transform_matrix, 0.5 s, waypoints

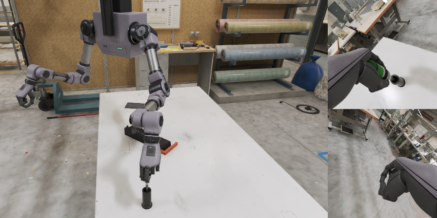R 499 -331 208, 0 0 -100, 100 0 0, 0, tips 16 41 108, 21 50 109, 5 44 70, -11 40 62, -27 38 56. L 561 582 177, -9 -4 -100, -90 -42 9, 28, tips 15 -25 124, 22 -68 125, 5 -68 125, -12 -43 56, -28 -40 50. Base. Camera 1134 997 831, -77 -46 -45, -52 85 2
right matrix: 0.002 1.000 -0.002 0.499 1.000 -0.002 0.004 -0.331 0.004 -0.002 -1.000 0.208; gripper: 0.000; thumb: 0.016 0.041 0.108; index: 0.021 0.050 0.109; middle: 0.005 0.044 0.070; ring: -0.011 0.040 0.062; little: -0.027 0.038 0.056
left matrix: 0.418 -0.904 -0.086 0.561 -0.908 -0.416 -0.037 0.582 -0.002 0.094 -0.996 0.177; gripper: 0.028; thumb: 0.015 -0.025 0.124; index: 0.022 -0.068 0.125; middle: 0.005 -0.068 0.125; ring: -0.012 -0.043 0.056; little: -0.028 -0.040 0.050
base: 0.000 0.000 0.000

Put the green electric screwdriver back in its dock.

right thumb: 0.016 0.042 0.107; index: 0.021 0.049 0.108; ring: -0.012 0.040 0.062
left matrix: 0.419 -0.904 -0.083 0.563 -0.908 -0.417 -0.034 0.581 -0.004 0.090 -0.996 0.139; gripper: 0.013; thumb: 0.020 -0.060 0.110; index: 0.021 -0.048 0.118; middle: 0.004 -0.050 0.117; little: -0.027 -0.040 0.051
